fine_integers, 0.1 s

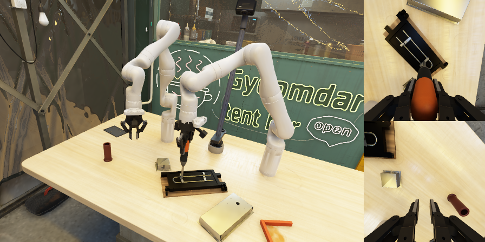R 419 -331 962, 0 0 -100, 63 -77 0, 22. L 413 -52 978, 0 0 -100, 100 -8 0, 35. Camera 1173 251 1484, -83 -36 -42, -43 90 8
41946,-33089,96165,-29567,-10581,15,2177,41342,-5235,97792,-23047,-21305,38,3475

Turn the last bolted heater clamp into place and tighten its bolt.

41938,-33098,96163,-29579,-10578,22,2177,41246,-5130,96956,-23045,-21244,45,2530
